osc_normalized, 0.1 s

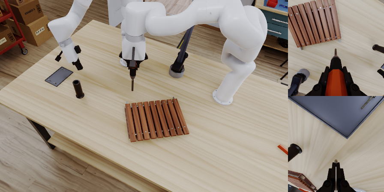R 317 -545 69, 4 39 -92, -85 -47 -23, 2. L 352 -157 285, -1 -1 -100, 41 -91 0, 31. Camera 958 134 887, -59 -21 -78, -42 90 8

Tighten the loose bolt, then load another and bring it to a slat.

[-0.048, 0.095, 0.002, 0.074, -0.126, 0.197, 1.00, -0.039, -0.091, 0.048, 0.000, 0.000, 0.000, 1.00]
